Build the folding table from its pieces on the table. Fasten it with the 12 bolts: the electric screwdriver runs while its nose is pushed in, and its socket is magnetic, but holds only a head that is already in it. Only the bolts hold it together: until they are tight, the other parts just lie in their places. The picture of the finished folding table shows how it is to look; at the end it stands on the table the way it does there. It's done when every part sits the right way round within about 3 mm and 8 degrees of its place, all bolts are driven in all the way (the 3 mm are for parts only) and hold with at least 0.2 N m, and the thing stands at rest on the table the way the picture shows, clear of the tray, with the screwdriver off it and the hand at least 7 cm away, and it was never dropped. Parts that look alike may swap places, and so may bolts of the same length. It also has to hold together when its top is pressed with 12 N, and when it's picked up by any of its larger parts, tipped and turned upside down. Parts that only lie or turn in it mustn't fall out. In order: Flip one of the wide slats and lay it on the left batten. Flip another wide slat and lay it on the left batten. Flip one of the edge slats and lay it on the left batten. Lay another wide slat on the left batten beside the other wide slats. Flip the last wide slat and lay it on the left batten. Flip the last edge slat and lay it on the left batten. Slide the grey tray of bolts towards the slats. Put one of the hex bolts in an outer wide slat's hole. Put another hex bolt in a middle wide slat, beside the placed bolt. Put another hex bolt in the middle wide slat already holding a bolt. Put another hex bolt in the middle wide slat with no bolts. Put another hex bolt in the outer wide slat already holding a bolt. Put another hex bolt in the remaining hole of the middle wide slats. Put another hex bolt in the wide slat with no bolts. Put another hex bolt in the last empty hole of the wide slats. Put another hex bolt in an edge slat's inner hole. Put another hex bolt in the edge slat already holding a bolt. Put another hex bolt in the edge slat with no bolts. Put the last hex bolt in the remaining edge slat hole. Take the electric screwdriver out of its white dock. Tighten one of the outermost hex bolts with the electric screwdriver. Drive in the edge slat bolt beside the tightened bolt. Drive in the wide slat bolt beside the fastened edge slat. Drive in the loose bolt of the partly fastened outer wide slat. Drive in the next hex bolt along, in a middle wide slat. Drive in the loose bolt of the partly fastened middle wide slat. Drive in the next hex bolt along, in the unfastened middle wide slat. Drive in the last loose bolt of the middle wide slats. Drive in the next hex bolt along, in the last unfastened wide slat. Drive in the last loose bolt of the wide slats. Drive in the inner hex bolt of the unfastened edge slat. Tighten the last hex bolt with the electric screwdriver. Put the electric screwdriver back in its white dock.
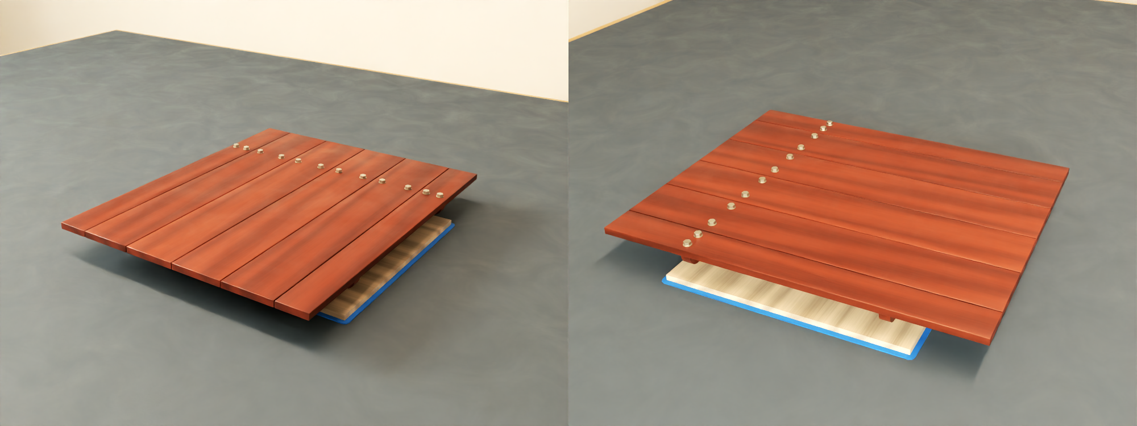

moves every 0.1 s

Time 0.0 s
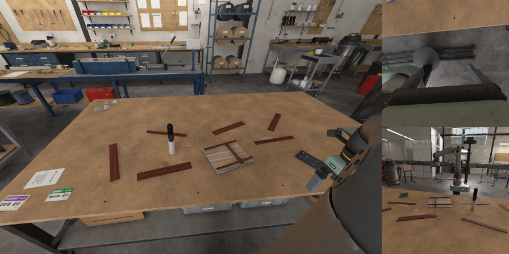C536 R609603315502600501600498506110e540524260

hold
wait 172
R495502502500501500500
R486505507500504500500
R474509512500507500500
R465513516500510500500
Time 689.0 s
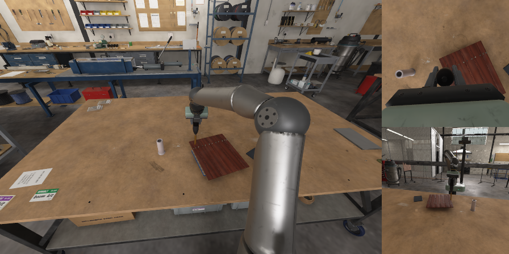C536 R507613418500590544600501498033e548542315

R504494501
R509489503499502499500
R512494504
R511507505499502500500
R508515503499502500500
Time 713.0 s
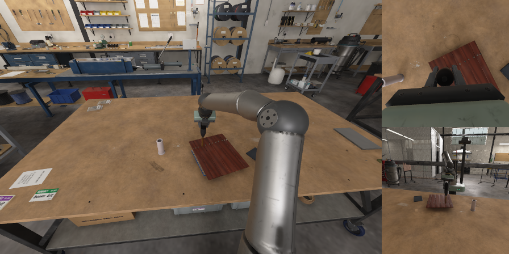C536 R519622423502591542600500494033e552547319

hold
hold
hold
hold
hold
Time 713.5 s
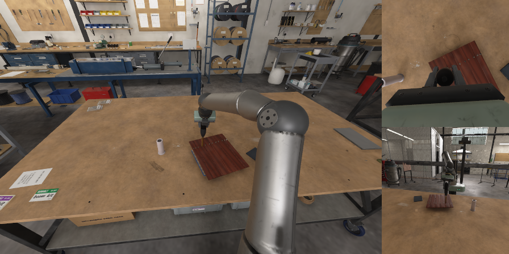C536 R519622423502591542600500494033e552547319

hold
hold
R500502500
R501498499
R501493499
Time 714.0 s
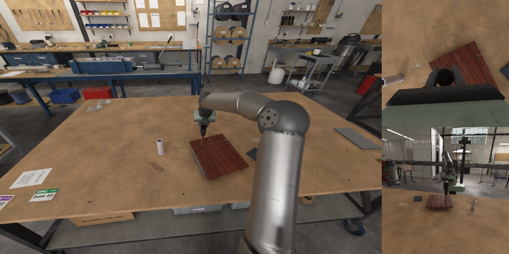C536 R519621422502591542600500494033e552546318

R501489500
R504487501
R507492503
R510497504
R510499503
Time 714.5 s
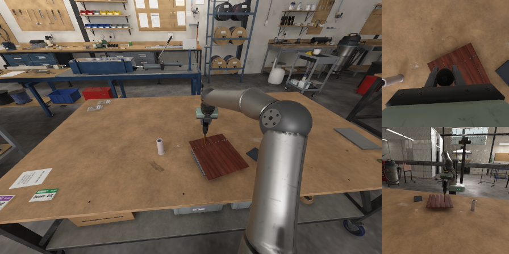C536 R522617424503591542600500494033e553546318

R508500503
R504502502
hold
R499502499
hold
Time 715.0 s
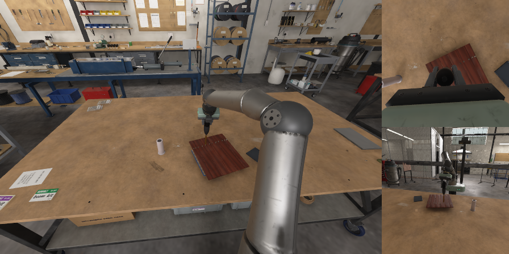C536 R524619424503591542600500494033e554547318

R500501499
R500501499
R500501500
R500501500
R500502500
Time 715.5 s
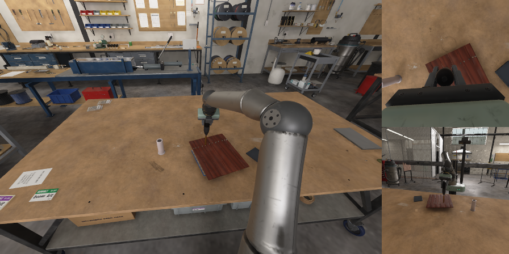C536 R524619424502591542600500494033e554547319

R500503499
R500505499
R500506500
R500506500
R500506500
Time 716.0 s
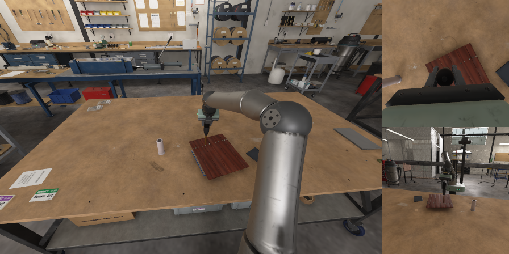C536 R523620424502590543600500494033e554547319

hold
hold
R501505500
hold
hold
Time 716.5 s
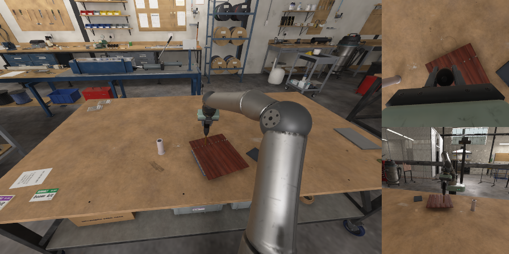C536 R523621424502590543600500494033e554547319

hold
R500504499
hold
R500504500
R501504500
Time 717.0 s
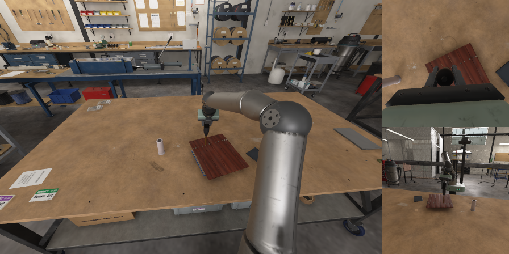C536 R523621424503590543600500494033e554547319

hold
hold
hold
hold
hold
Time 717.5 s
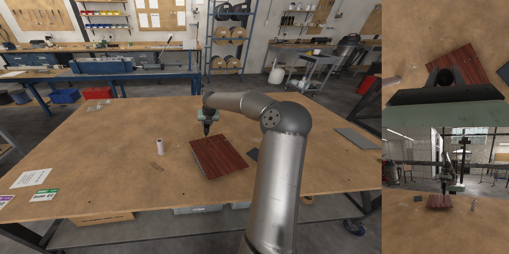C536 R524621424502590543600500494033e554547319

R501504500
hold
R501504500
hold
hold
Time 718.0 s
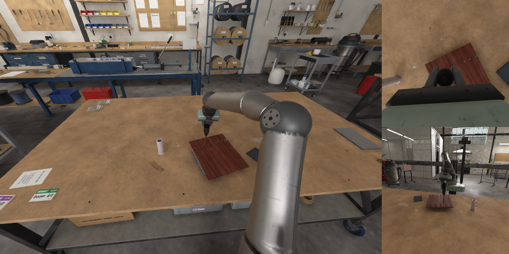C536 R524621424502591542600500494033e554547319

R500504500
hold
R501504500
R501504500
hold
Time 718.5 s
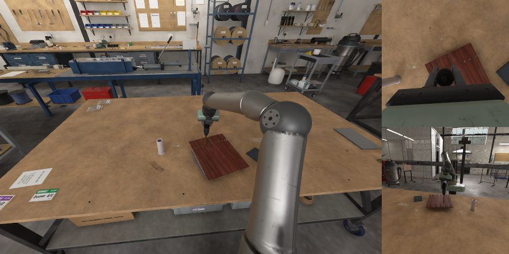C536 R524621424502591542600500494033e554547319

R500504500
hold
R500504500
hold
R500505500
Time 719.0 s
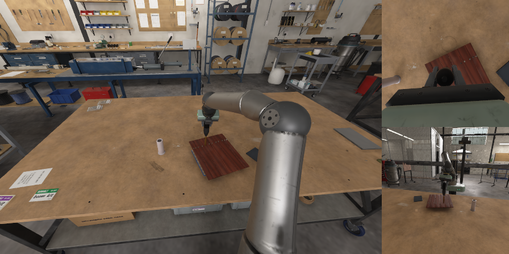C536 R523621424503591542600500494033e554547319

hold
hold
hold
R501504500
hold
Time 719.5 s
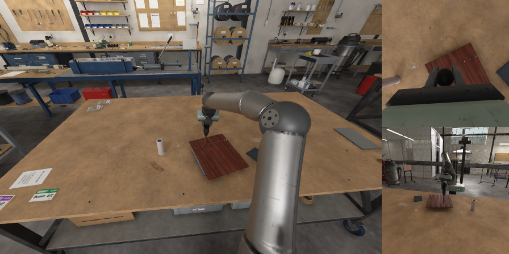C536 R523622424503591542600500494033e554547319

hold
hold
hold
hold
hold
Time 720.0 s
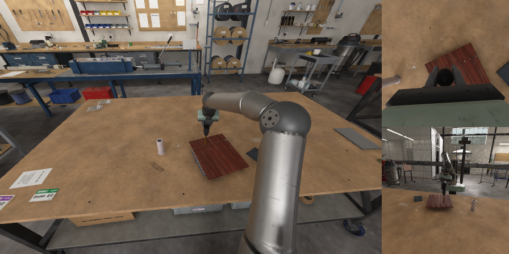C536 R523622424503591542600500494033e554547319

hold
hold
hold
hold
hold
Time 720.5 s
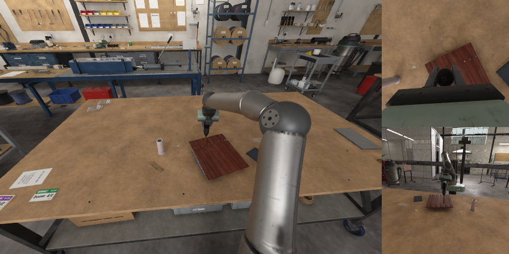C536 R523622424503591542600500494033e554547319

hold
hold
hold
hold
hold
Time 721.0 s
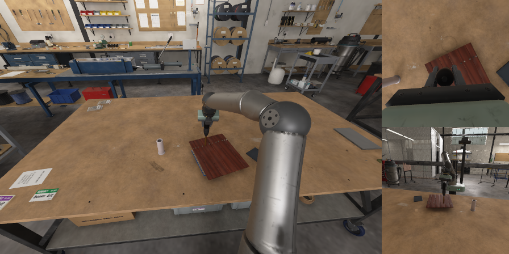C536 R523622424503591542600500494033e554547319

hold
hold
hold
hold
hold
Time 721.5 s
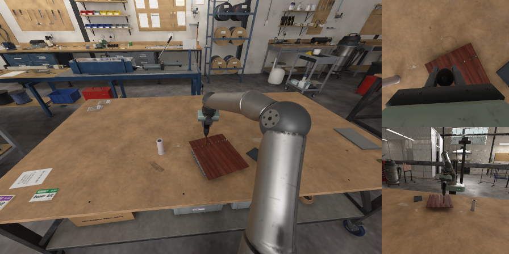C536 R523622424502591542600500495033e554547319

hold
hold
R500501500
R500497500
R500493500
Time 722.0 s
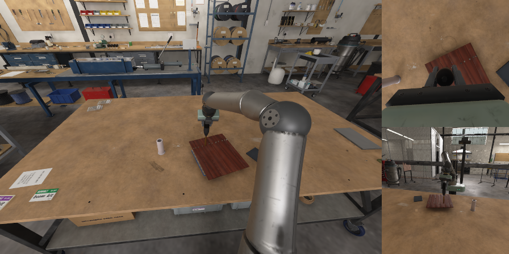C536 R524621424503591542600500494033e554547319

R501488500
R505486501e506499499
R511493503
R514498505
R513499505
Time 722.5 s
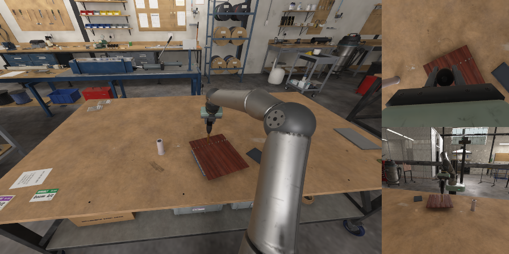C536 R528618426502591542600500494033e556548319

R509501504
R505503502
R502503500
R500502500
R500501500
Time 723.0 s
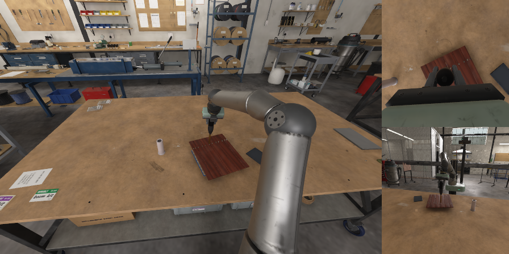C536 R530619427503591542600500494033e557549319

hold
R501501499
hold
R500501499
R499501499
